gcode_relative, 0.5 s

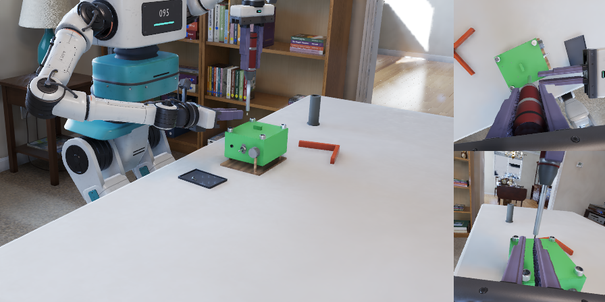R 430 -31 151, 29 95 -14, 96 -29 1, 14. L 453 1 294, 0 0 -100, -29 -96 0, 34. Camera 1226 -1449 615, -47 81 -34, 86 51 3

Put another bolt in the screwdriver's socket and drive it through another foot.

T1 G91 G1 X-7.5 Y-52.2 Z7.0 A-16.4 B-7.6 C5.5 S14.3
T2 G91 G1 X71.1 Y55.1 Z-16.7 A0.0 B0.0 C0.0 S0.0
